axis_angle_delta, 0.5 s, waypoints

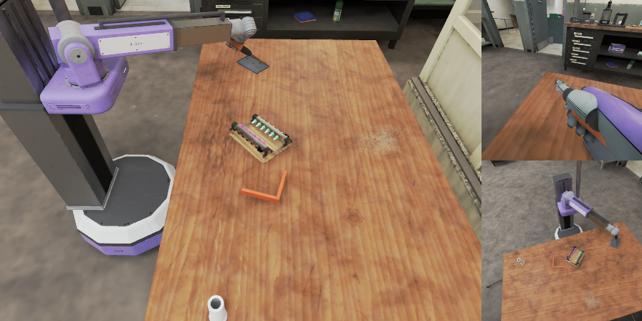R 547 439 822, -54 -7 -84, 6 99 -12, 0, tips 66 95 80, 22 32 69, 5 31 69, -11 31 70, -28 37 72. Base. Camera 653 -1021 1655, -1 66 -75, 100 2 0

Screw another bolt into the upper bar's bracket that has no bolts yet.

position: 0.6 0.0 -0.3; rotation: -0.06 -1.00 -0.02 0.5; thumb: -0.1 0.1 0.0; index: 0.0 0.0 -0.6; middle: 0.0 0.2 -0.6; ring: 0.0 0.1 -0.5; little: 0.0 0.0 -0.2
base: 0.0 0.0 0.0
